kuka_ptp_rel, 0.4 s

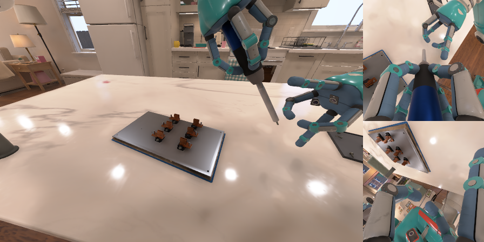R joints 23 41 -11 103 100 -92 -155, 390 -204 123, -17 80 -57, -98 -21 0, 12, tips 0 -13 111, 92 0 113, 0 13 111, -95 0 110. L joints 81 26 -61 92 -83 66 -14, 413 -92 228, -12 -60 -79, 2 -80 60, 23, tips 0 19 121, 17 0 122, 0 -17 121, -19 0 122. Torso joints 412. Base. Camera 166 7 262, 83 7 -56, 8 -100 0

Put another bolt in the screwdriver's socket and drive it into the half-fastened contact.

R: PTP_REL {A1 0.78, A2 4.36, A3 2.59, A4 -7.90, A5 2.85, A6 -4.13, A7 -1.07}
R: GRIP(12.0)
R: SET_ring({ring_x -0.7, ring_y 0.0, ring_z -1.1})
L: PTP_REL {A1 3.00, A2 2.40, A3 0.44, A4 -2.86, A5 2.40, A6 7.26, A7 -13.21}
L: GRIP(8.5)
